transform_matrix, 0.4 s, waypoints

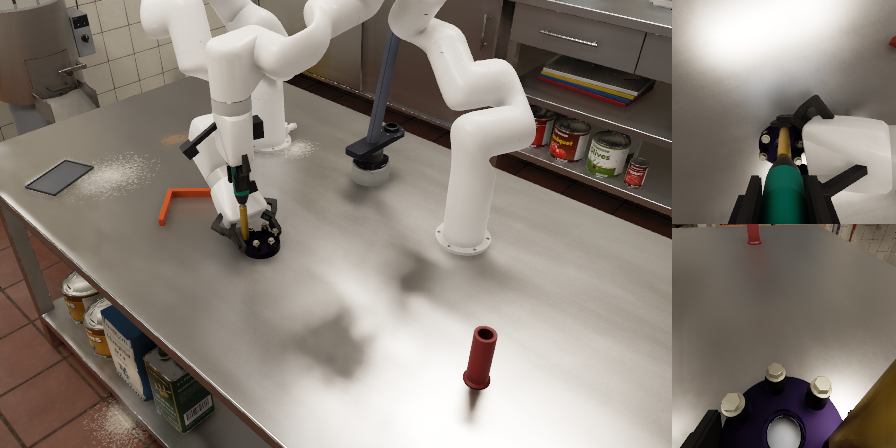R 394 10 23, 14 85 -52, 99 -16 0, 84. L 428 3 196, 1 -1 -100, -34 -94 0, 32. Camera 1080 887 861, -59 -55 -59, -68 73 0
right matrix: 0.080 0.988 0.135 0.394 0.511 -0.157 0.845 0.010 0.856 0.002 -0.517 0.023; gripper: 0.084
left matrix: 0.941 -0.339 0.012 0.428 -0.339 -0.941 -0.006 0.003 0.013 0.002 -1.000 0.196; gripper: 0.032

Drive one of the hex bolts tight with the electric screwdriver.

right matrix: 0.080 0.988 0.135 0.394 0.510 -0.157 0.845 0.011 0.856 0.001 -0.517 0.023; gripper: 0.080
left matrix: 0.941 -0.339 0.003 0.424 -0.339 -0.941 -0.004 0.004 0.004 0.003 -1.000 0.189; gripper: 0.000
